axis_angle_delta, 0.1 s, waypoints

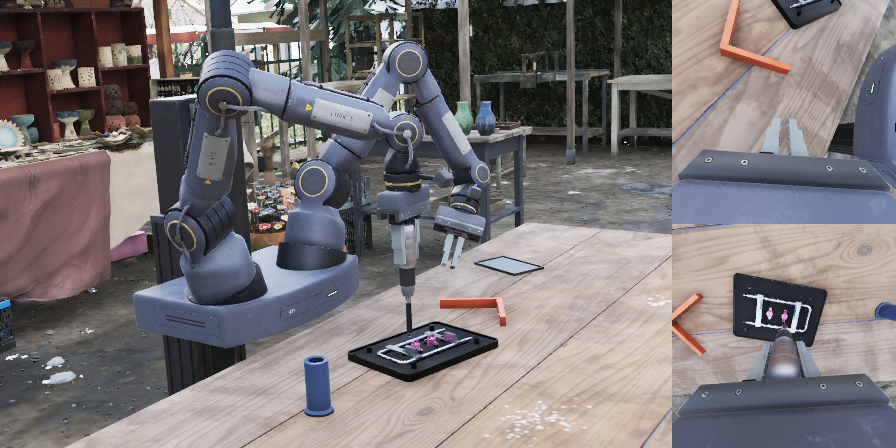R 462 -89 189, 0 0 -100, 0 -100 0, 35. L 334 301 67, 6 -63 -77, -83 -46 32, 10. Base. Camera 1277 -1398 583, -58 79 -21, 81 58 -6

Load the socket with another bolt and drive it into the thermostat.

right position: 0.1 -0.1 -0.6; rotation: -0.68 -0.66 0.33 0.1; gripper: 0.0
left position: -0.8 5.3 -0.3; rotation: 0.75 0.42 0.51 11.8
base: 0.0 -0.1 0.0
